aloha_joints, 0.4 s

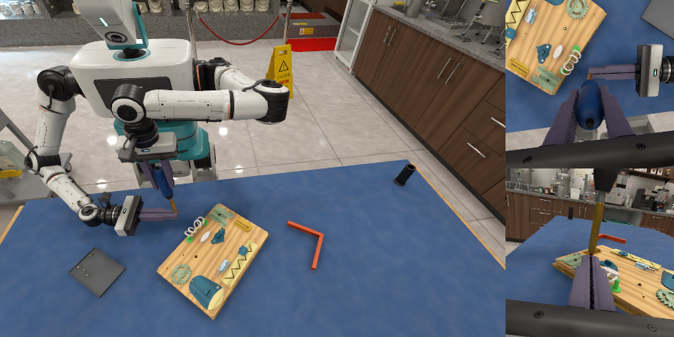R joints 14 36 -49 100 -54 40 -97, 360 49 88, 7 99 -8, 100 -7 0, 2. L joints 102 25 -84 112 -76 96 89, 362 58 256, 0 0 -100, 1 -100 0, 32. Torso joints 352. Base. Camera 801 238 768, -67 12 -73, 15 99 2
[1.780, 0.440, -1.469, 1.950, -1.323, 1.673, 1.550, 0.25, 0.246, 0.621, -0.862, 1.737, -0.943, 0.706, -1.691, 0.01, 0.352, 0.000, 0.000, 0.000]

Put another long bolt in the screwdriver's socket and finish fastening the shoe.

[1.773, 0.440, -1.475, 1.955, -1.333, 1.666, 1.550, 0.18, 0.245, 0.621, -0.862, 1.737, -0.942, 0.706, -1.691, 0.00, 0.352, 0.000, 0.000, 0.000]
